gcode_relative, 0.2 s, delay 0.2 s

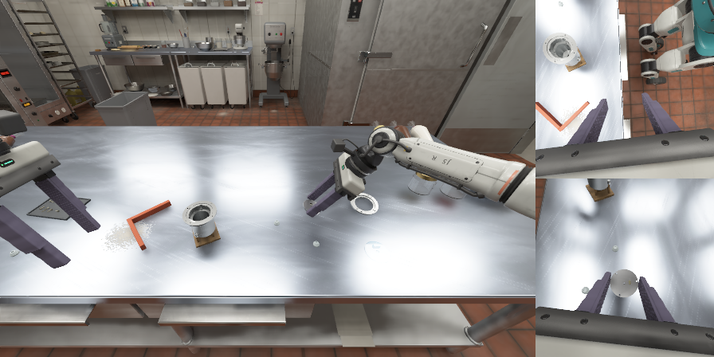R 595 -133 71, 11 51 -85, 98 -19 1, 55. L 376 339 198, -11 -31 -95, -99 -9 14, 69. Base. Head 0 37. Camera 157 0 503, 79 0 -61, 0 -100 0

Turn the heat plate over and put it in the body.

T1 G91 G1 X-29.3 Y10.6 Z23.5 A10.3 B-7.5 C3.6 S53.0
T2 G91 G1 X8.3 Y-46.9 Z7.4 A-9.0 B5.4 C2.1 S69.0
